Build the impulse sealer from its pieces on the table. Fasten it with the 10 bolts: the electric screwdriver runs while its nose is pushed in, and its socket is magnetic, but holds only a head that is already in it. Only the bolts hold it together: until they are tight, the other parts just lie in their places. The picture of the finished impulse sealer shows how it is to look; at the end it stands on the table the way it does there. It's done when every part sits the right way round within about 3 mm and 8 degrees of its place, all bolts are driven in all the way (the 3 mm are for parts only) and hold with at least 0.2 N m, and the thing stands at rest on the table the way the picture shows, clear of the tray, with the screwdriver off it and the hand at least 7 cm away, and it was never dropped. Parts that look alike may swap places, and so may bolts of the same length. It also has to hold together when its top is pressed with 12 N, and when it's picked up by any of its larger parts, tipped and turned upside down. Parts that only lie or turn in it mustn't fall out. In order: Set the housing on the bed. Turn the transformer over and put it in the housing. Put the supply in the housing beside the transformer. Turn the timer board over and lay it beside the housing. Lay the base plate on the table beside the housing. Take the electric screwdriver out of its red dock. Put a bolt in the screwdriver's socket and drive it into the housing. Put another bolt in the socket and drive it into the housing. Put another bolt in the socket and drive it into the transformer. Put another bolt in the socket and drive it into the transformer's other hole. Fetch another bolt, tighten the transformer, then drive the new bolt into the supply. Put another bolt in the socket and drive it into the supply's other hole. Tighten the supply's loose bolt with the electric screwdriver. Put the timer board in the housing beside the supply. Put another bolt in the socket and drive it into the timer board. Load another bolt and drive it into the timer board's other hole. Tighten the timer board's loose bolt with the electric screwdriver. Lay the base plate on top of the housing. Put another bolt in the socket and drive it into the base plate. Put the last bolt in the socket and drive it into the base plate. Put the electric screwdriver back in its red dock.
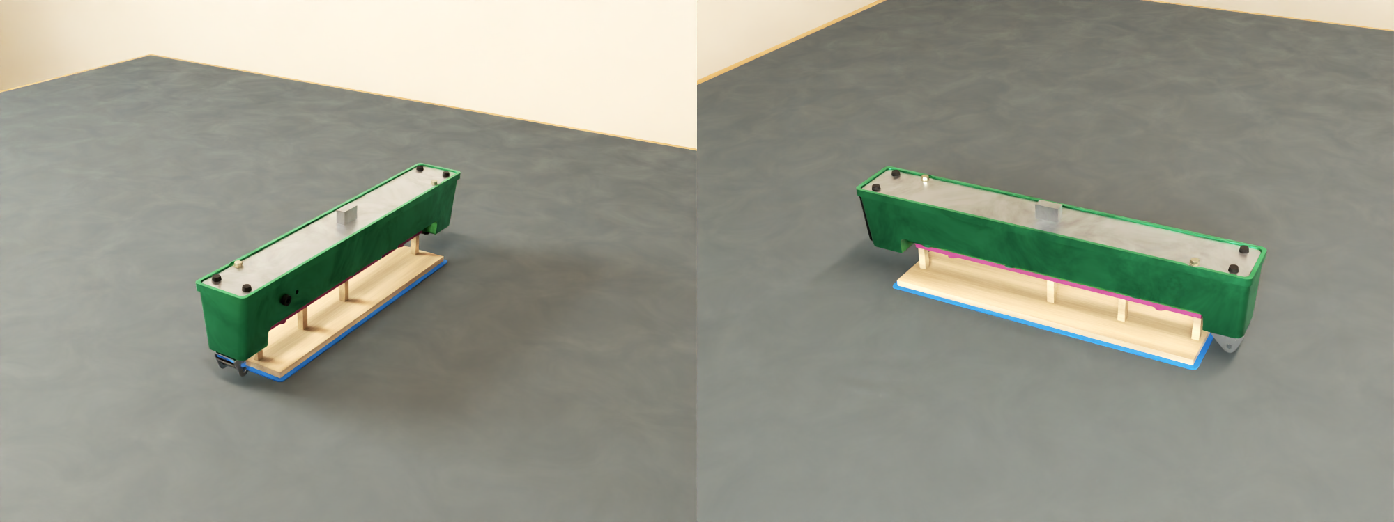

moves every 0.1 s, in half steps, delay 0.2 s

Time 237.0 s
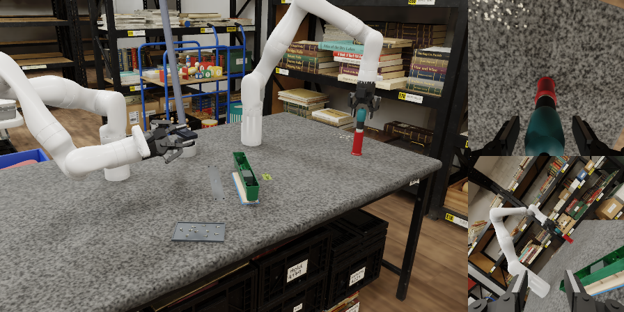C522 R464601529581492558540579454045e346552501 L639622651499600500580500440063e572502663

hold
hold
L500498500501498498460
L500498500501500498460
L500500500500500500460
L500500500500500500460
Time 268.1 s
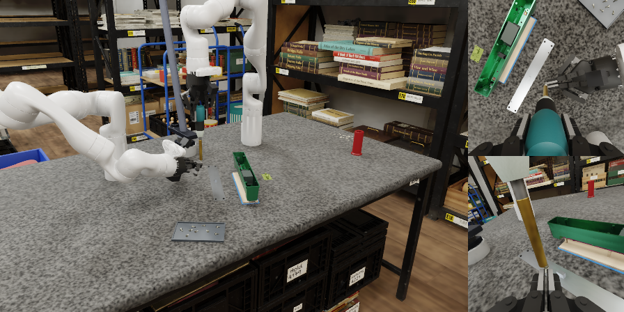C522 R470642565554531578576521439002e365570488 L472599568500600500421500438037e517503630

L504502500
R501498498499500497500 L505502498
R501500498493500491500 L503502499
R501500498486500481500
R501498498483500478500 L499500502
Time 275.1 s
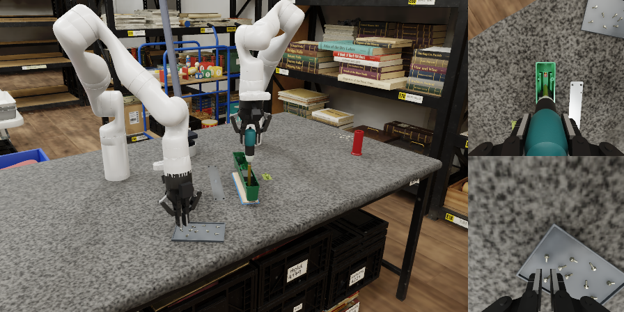C522 R465654490505600492584500555010e401524509 L514612544499600500401500485037e548519614

hold
hold
hold
hold
hold
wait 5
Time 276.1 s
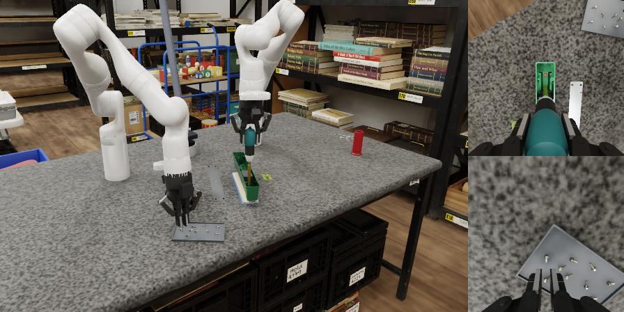C522 R465654490505600492584500555010e402524509 L514611544499600500401499485037e548519614

hold
hold
hold
hold
hold
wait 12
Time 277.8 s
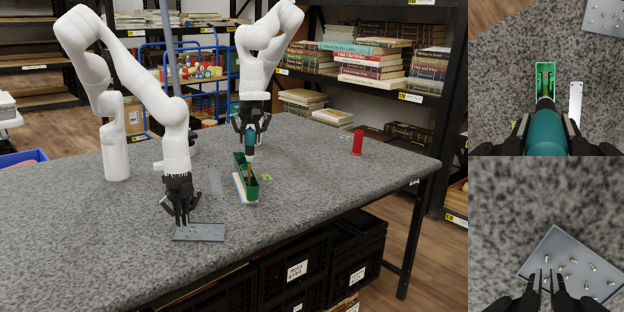C522 R465654490505600492584500555010e402524509 L514611544499600500401499485037e548519614

hold
hold
hold
hold
hold
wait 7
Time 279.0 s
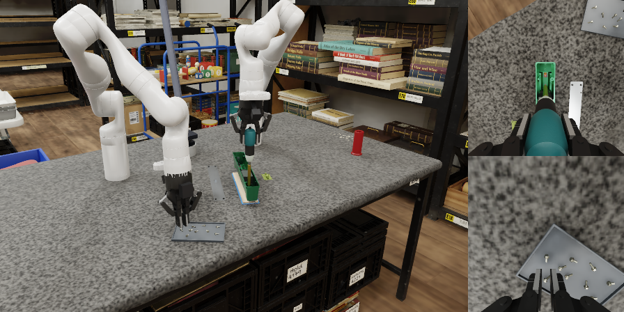C522 R465654490505600492584500555010e402524509 L514611544499600500401499485037e548519614

hold
hold
hold
hold
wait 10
R500502500 L500500500
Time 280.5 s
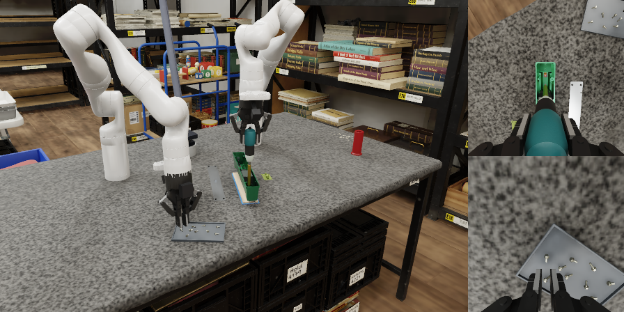C522 R465654490505600492584500555010e402524509 L514611544499600500401499485037e548519614

R500506500499504497500 L501502498
R499512502499508497500 L502506496
R497518501500510500500 L501508498
R500520500500508500500 L498506499
R498522499 L500502500
R500516500 L500500500
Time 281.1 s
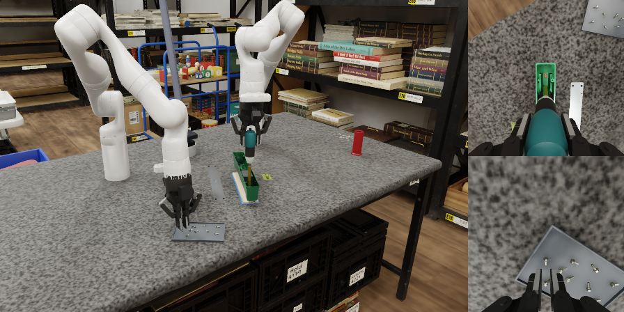C522 R465656490506599491586500551010e403525509 L514613544499600500401499485037e548520613

R500512500
R500506500
hold
R500506500501500498495
R500506500501500498495
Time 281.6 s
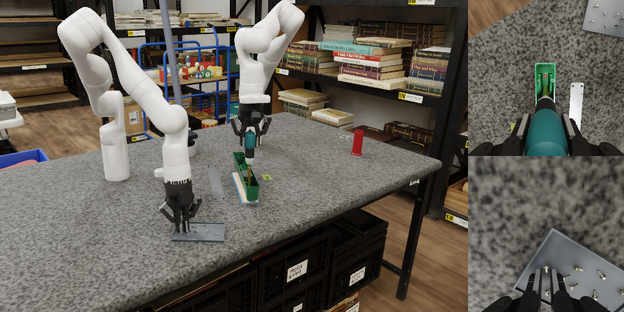C522 R465659490506599491587500549010e404526508 L514614544499600500401499485037e548520613

R500508500500500500495
R502508501500500500490
R501502503
hold
R501506503
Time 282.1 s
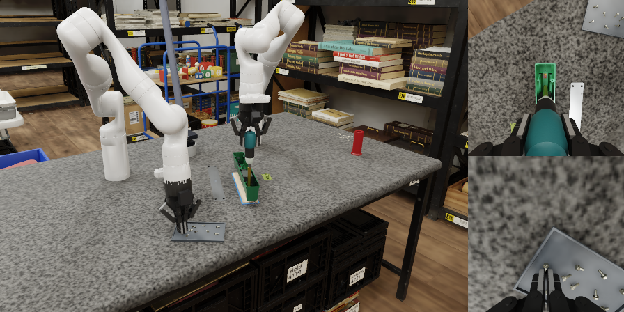C522 R464659490506599491587500549002e404526508 L514614544499600500401499485037e548520613

hold
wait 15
L500500500
L500504500
L500506500
L498504499
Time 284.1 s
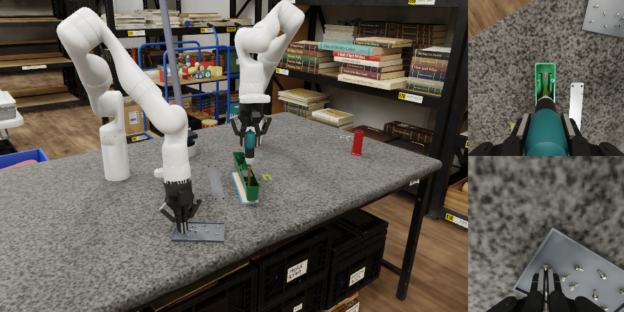C522 R465659490506599491587499549002e404526508 L514614544499600500401499485037e548520613

hold
L499500497
L502500496500502500500
L503500497
L504500502498500499500
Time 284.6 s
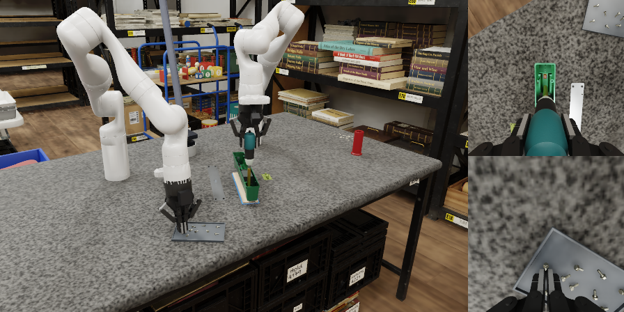C522 R465659490506599491587499549002e404526508 L514614543500600500401500485037e548520613

hold
L503500503
L503500503
L500500504
L497500501
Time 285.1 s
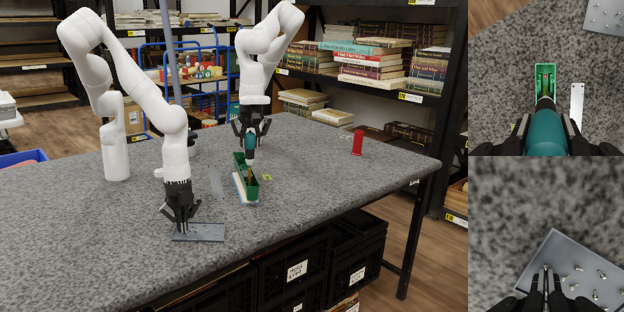C522 R465659490506599491587499549002e404526508 L514614544500600500401500486037e548520613

L496500500
L496500498
L499500497
hold
hold
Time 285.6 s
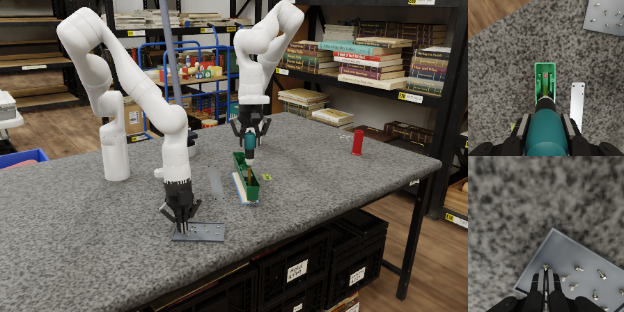C522 R465659490506599491587499549002e404526508 L514615544500600500401500486037e548520613

hold
hold
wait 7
L501496498
hold
L500498500
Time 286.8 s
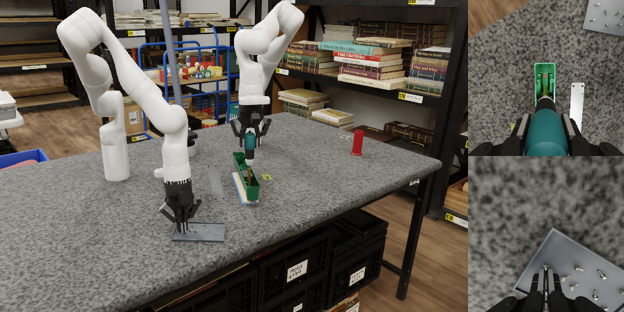C522 R465659490506599491587499549002e404526508 L514615544500600500401500486037e548520613

L502502501
L504502502
hold
L501502503
L498502504
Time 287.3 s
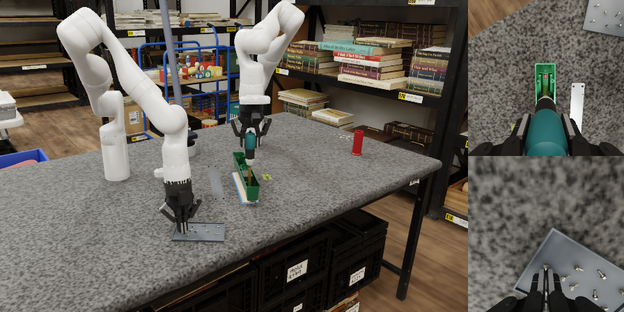C522 R465659490506599491587499549002e404526508 L514614544500600500401500486037e548520613

L497502503
L496502500
L496502498
L497502497
L500500496e507508494
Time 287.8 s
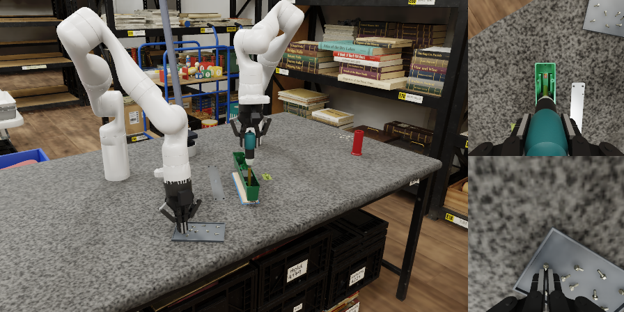C522 R465659490506599491587499549002e404526508 L514614544500600500401500486037e548520613

L502500494
L504500495
L505500498
L504500502
L501500503
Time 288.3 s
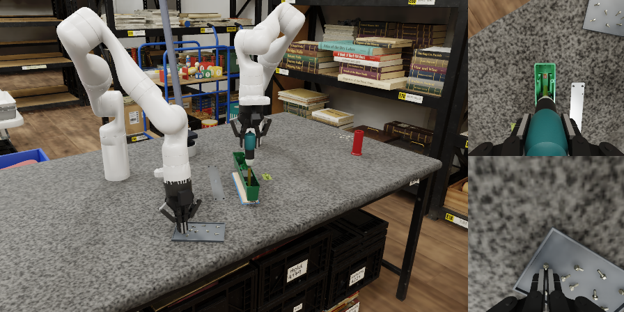C522 R465659490506599491587499549002e404526508 L514615543500600501401500486037e548522612

hold
L500502500
hold
hold
hold
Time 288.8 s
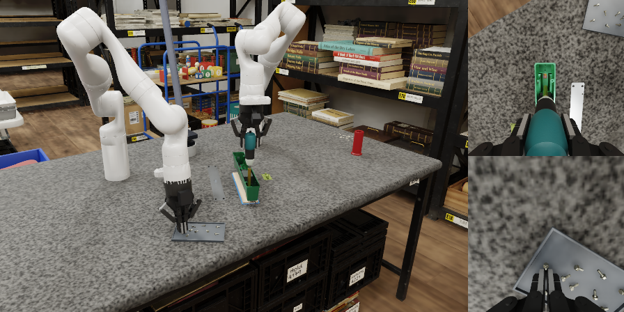C522 R465659490506599491587499549002e404526508 L514615544499600501401499486037e549521613

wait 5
L500502500
L500504500
L500508500
L500510500
L500512500
hold
L500510500
hold
